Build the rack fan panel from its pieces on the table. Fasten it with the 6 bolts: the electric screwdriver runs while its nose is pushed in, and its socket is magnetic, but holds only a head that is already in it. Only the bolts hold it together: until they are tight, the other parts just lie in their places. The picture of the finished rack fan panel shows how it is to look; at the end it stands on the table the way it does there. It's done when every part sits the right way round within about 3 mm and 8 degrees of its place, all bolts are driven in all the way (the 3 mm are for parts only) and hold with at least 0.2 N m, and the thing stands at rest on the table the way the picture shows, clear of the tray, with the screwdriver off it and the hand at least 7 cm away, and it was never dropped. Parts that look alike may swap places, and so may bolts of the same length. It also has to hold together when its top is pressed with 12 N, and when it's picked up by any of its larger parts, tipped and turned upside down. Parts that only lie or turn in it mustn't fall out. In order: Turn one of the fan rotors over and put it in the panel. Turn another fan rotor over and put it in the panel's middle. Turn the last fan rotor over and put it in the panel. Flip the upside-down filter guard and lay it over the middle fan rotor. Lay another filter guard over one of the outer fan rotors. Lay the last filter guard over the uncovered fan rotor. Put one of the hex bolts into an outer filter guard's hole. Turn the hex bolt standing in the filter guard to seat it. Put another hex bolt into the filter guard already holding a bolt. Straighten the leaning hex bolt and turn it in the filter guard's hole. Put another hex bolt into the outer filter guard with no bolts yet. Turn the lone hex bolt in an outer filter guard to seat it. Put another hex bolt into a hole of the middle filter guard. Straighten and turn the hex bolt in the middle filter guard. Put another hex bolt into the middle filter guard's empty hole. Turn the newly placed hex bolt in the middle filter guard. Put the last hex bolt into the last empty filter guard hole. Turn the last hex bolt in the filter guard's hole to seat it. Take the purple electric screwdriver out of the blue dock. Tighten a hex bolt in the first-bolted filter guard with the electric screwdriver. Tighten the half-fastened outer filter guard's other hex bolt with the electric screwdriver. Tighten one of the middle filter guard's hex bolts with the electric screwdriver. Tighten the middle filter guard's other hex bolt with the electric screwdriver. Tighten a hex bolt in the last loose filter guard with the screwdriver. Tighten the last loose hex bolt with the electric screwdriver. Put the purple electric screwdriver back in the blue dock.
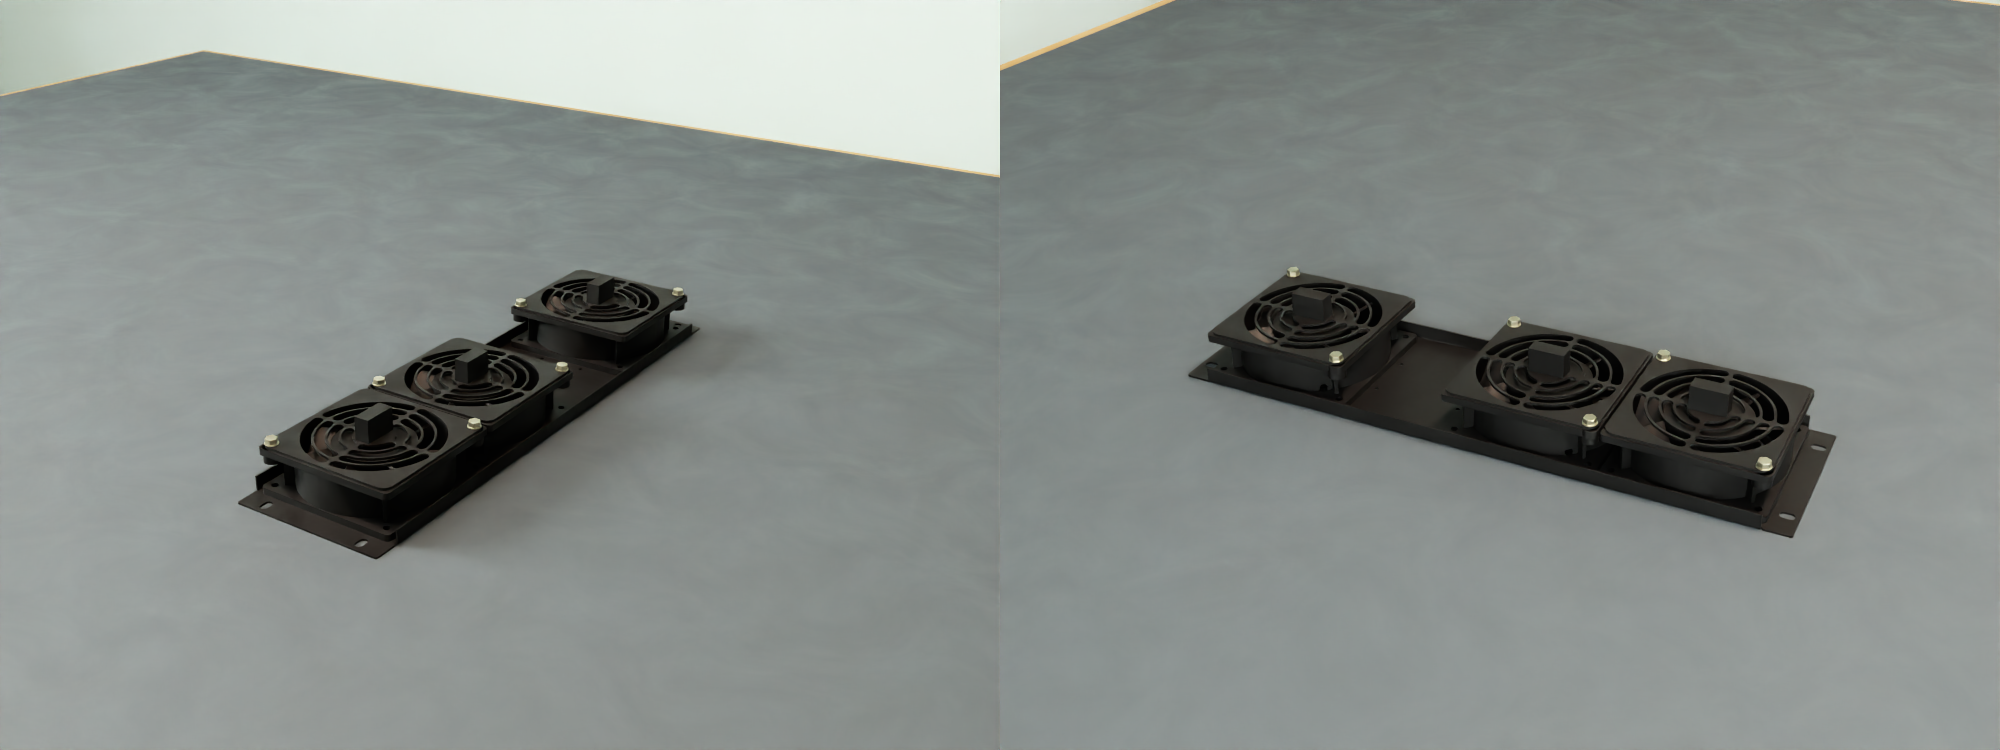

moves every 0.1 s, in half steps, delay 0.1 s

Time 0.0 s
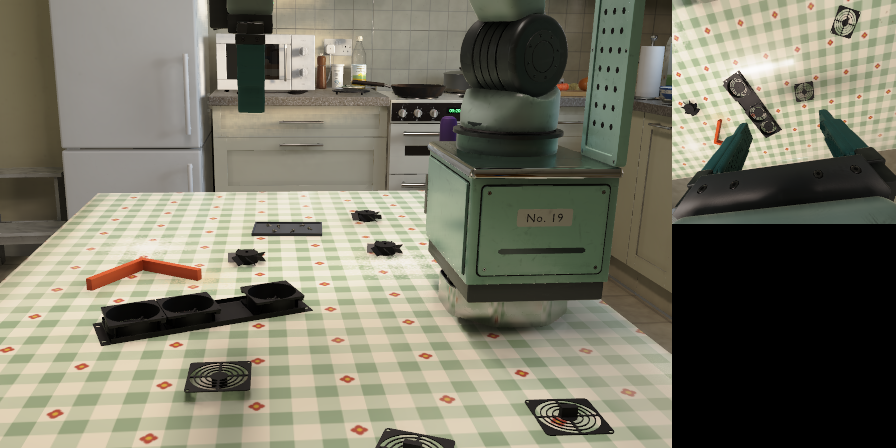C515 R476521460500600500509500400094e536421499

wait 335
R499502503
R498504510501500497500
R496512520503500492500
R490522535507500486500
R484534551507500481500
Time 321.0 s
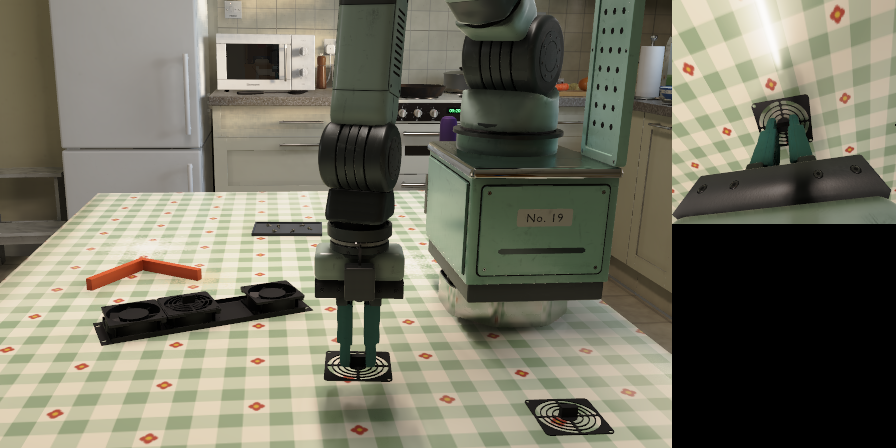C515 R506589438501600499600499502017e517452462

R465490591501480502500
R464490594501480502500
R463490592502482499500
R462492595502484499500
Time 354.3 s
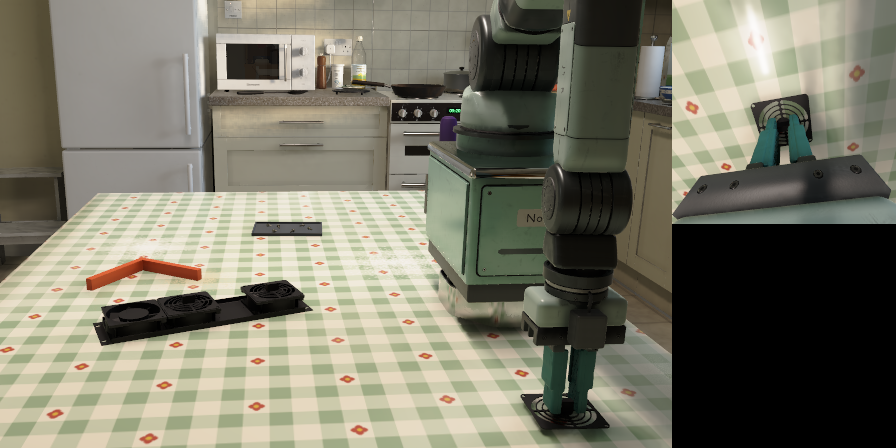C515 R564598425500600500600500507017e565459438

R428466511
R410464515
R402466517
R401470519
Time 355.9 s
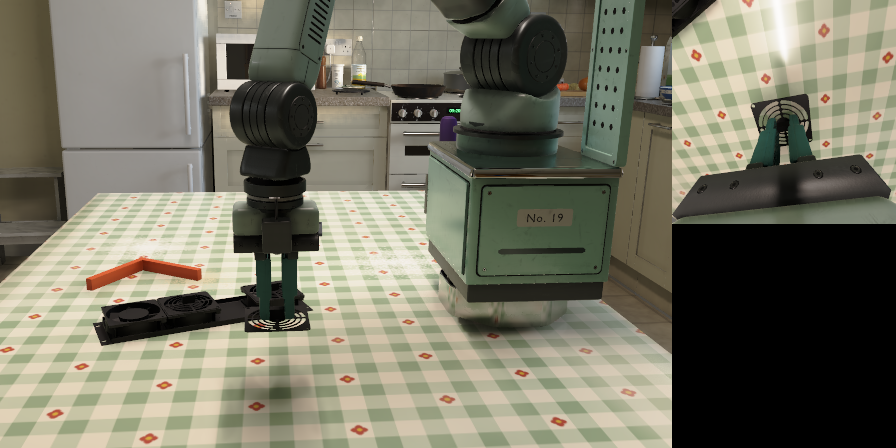C515 R479580446500600500599500513017e505451478

R403506543500494500500
R408510545500492500500
R407512547498490501500
R409512551498490501500
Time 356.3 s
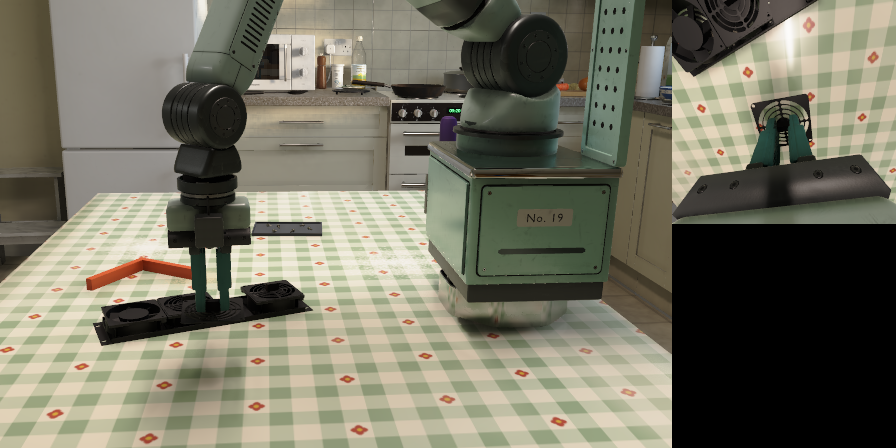C515 R459582456501600500598499519017e494457488

R413514556500488500500
R421516558501486502500
R423520567501482502500
R428520569500480500500
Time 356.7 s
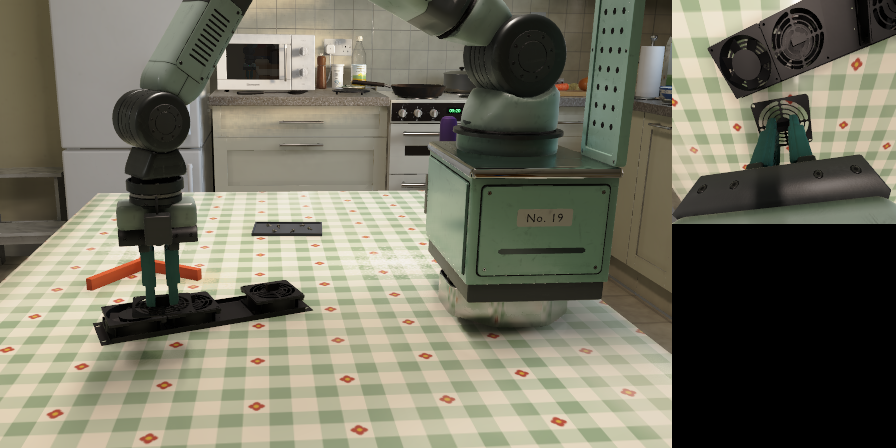C515 R442585468500600500596500529017e486466499

R438522571500478500500
R453522561500480500500
R472522544500484500500
R486518526500490500500
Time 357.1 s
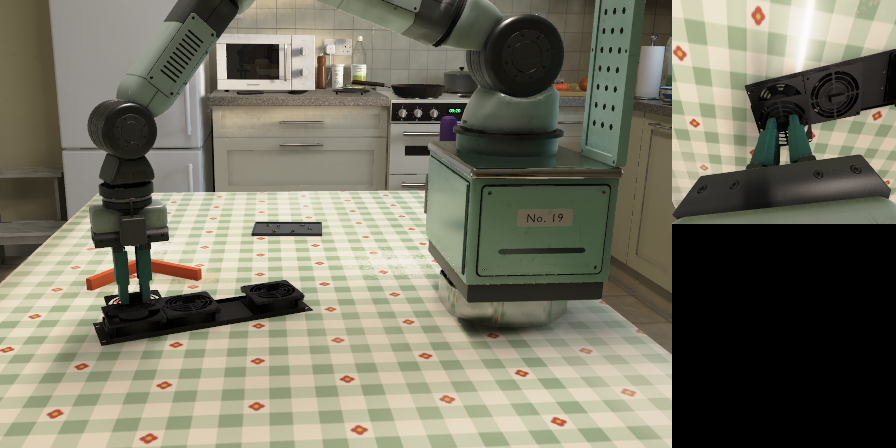C515 R431590481501600500590499543017e481473509

R494514511
hold
R500502500
hold
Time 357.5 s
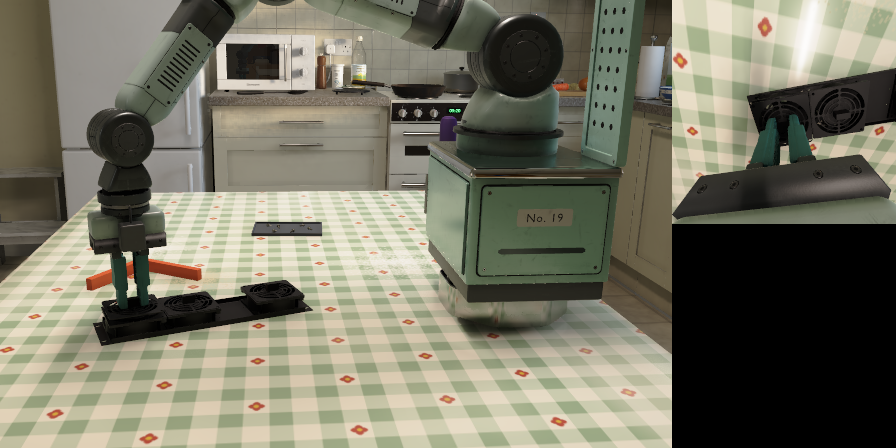C515 R431592482501600500590499544017e480475510

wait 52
R500502500
hold
R500504500
R502506499
R502506499
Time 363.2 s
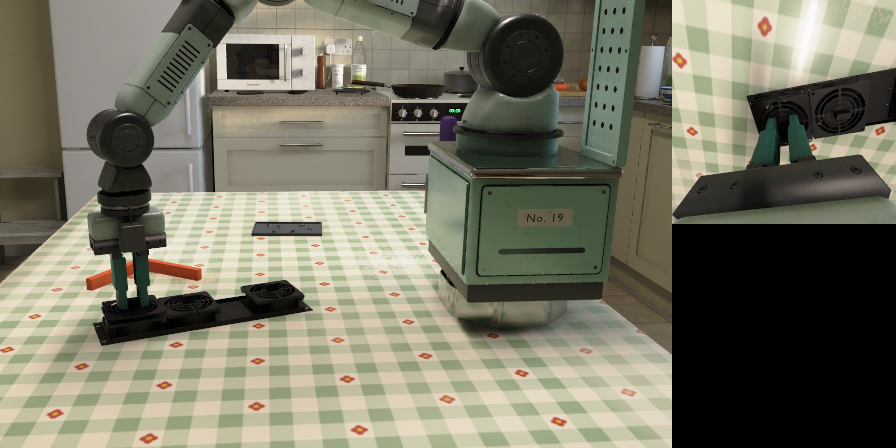C515 R431592482501600500590499544017e480475510

R500506500
R500506500
hold
R500502500
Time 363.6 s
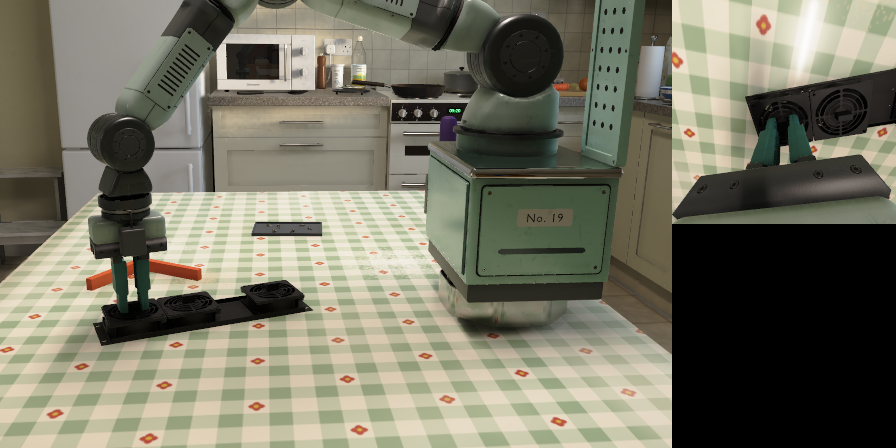C515 R431594482501600500590499544017e480476510

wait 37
R500502500500498500514
R500502500500498500509
R500502500500500500500
hold
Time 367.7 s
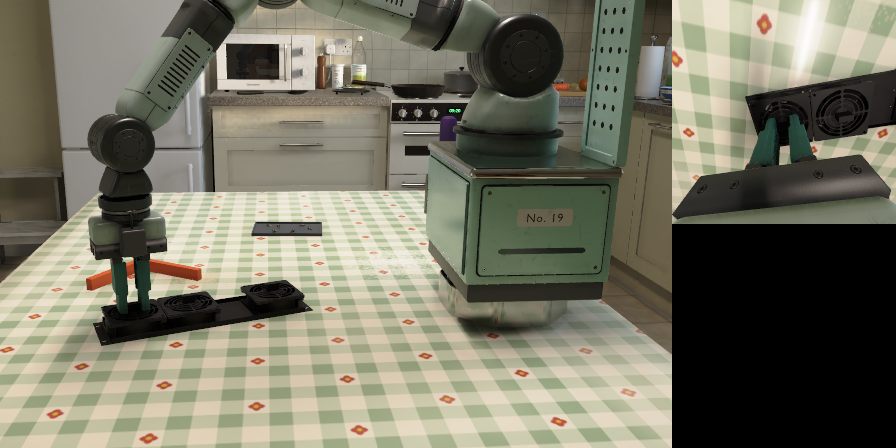C515 R431594482501600500589499545031e480476510

R500496500
R500492500
R500486500
R500480500
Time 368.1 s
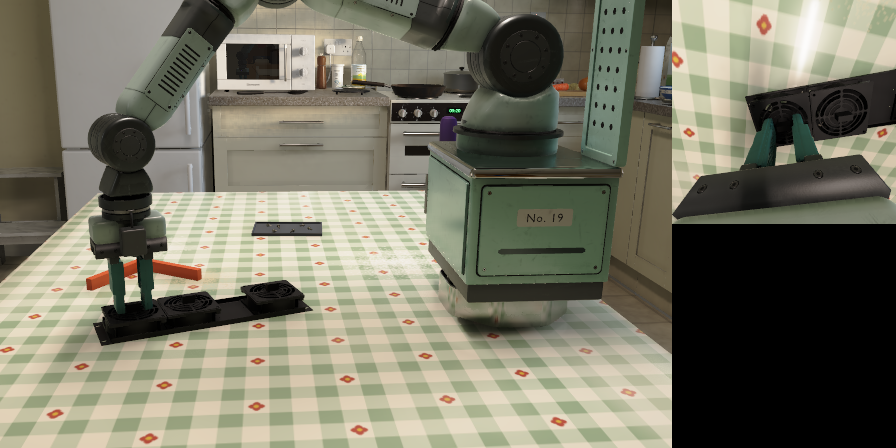C515 R431593482501600500590499544026e480475510

R500478500
R500482500
R500488500
R500492500
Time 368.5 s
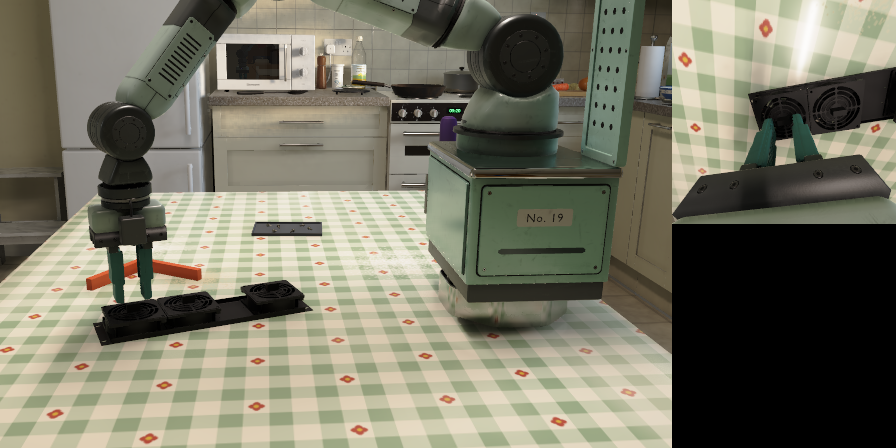C515 R431589482501600500590499544026e481473510

hold
hold
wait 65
R501500502
R502500510500502500500
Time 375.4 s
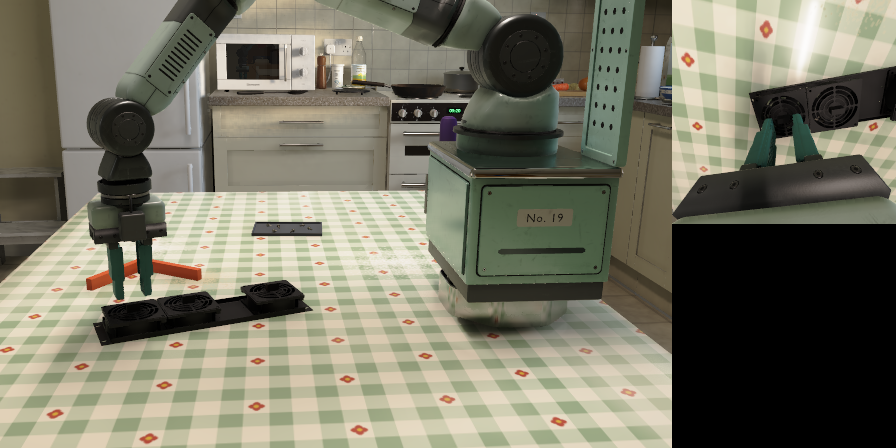C515 R431588482501600500590499544026e481472510

R506498522500506500496
R510498541500510500500
R516498563500514500500
R522498580500518500500
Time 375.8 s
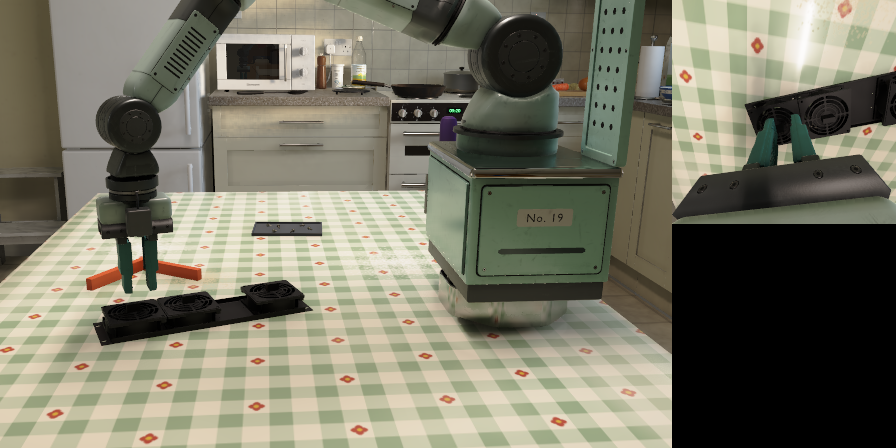C515 R433588491501600500592499538022e482469515

R528496595500520500500
R532496598500522500500
R531496596500522500500
R534496597500524500500
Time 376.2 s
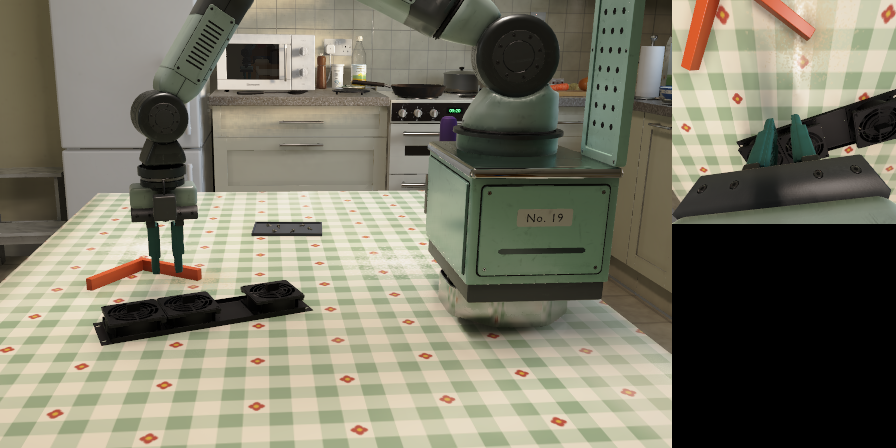C515 R438587508500600500597500525022e485464524

R539496599500524500500
R541496598502524499500
R543498597502526499500
R542500595500526500500
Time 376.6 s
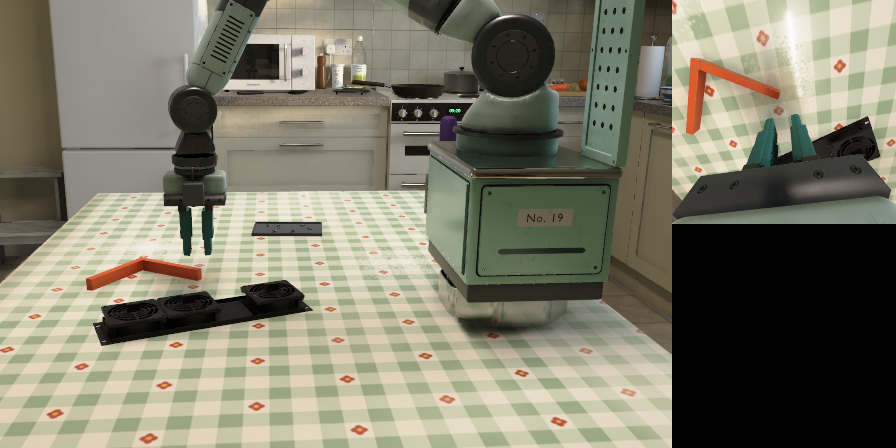C515 R448587532500600500600500505022e490458538

R542500591500524500500
R543502593500524500500
R545502596500526500500
R544504590500526500500
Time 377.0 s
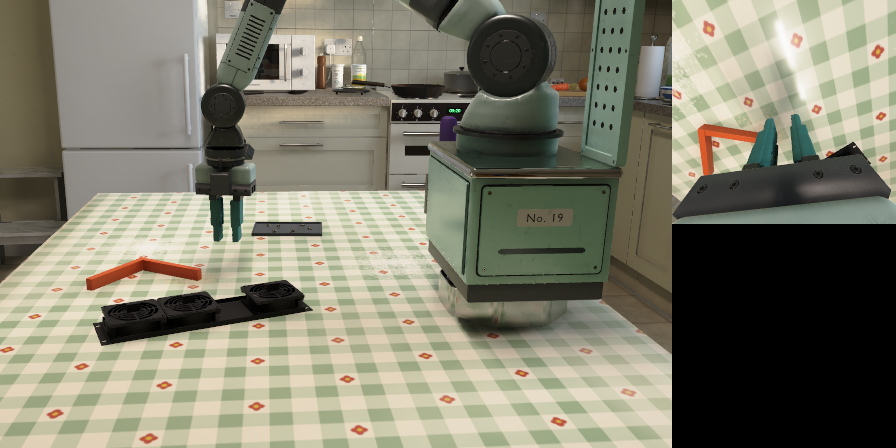C515 R457587552500600500599500486022e496457550

R544504590500526500500
R545506592500526500500
R543506593500526500500
R544506594502528499500
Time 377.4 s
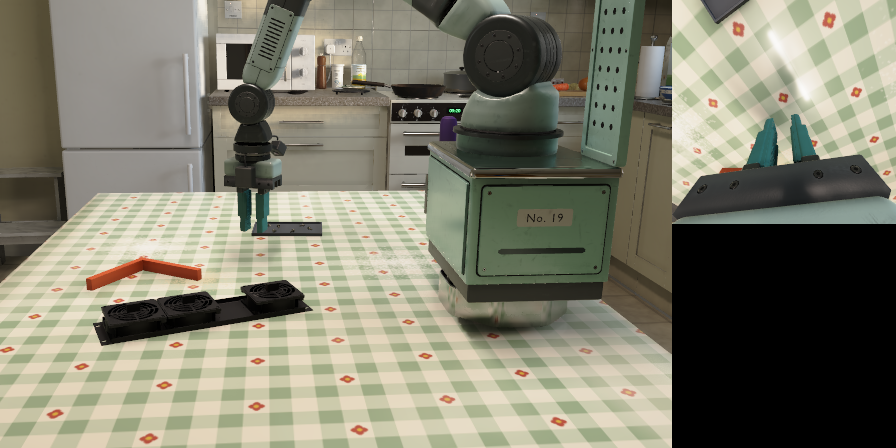C515 R465588569500600500595500469022e501456559

R541508593500528500500
R539510594500526500500
R536512596500526500500
R533514595500526500500
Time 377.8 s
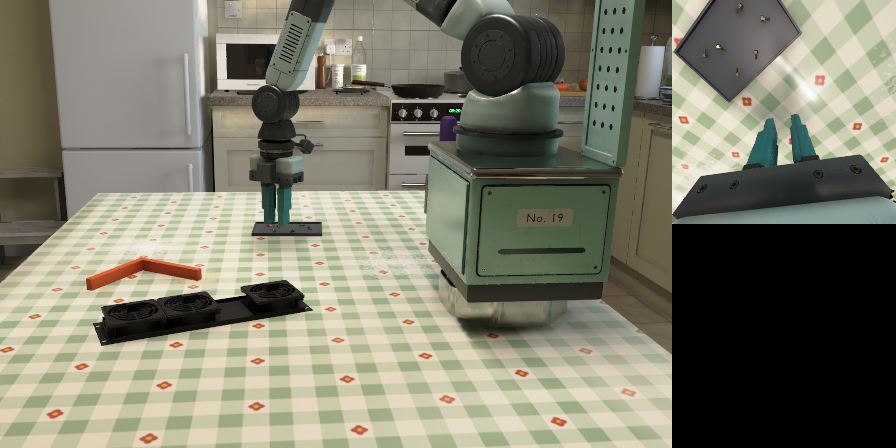C515 R475590592500600500586500449022e510460574

R530514594500526500500
R527514582500524500500
R519512564500518500500
R512510545502512499500
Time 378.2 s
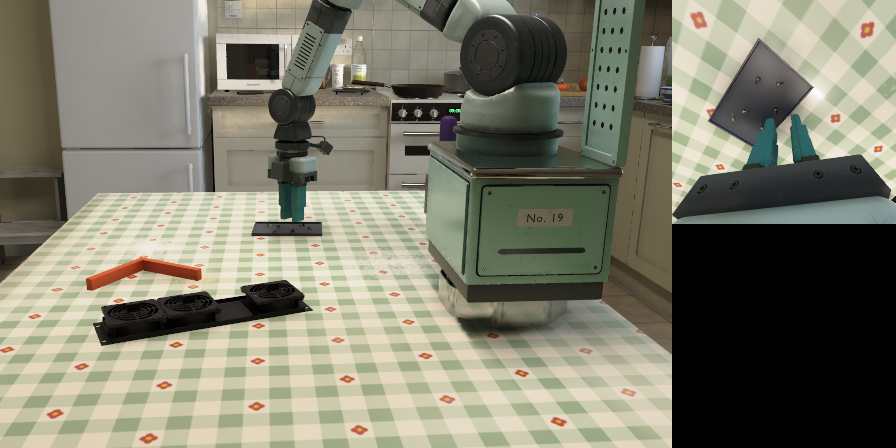C515 R480593609500600499576500435022e516466583

R508506527502508499500
R503502512
hold
hold
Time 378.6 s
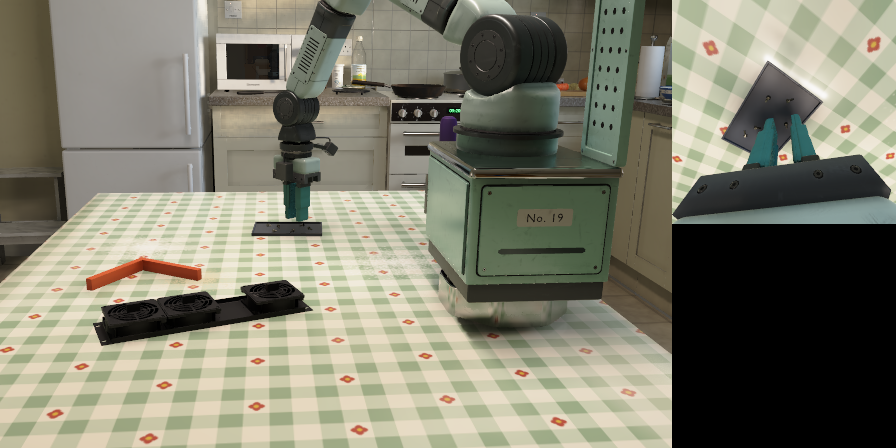C515 R481594613500600500574500432022e517467584

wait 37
R500502500500500500489
R500504500
R500510500500502500500
R502518499500504500500
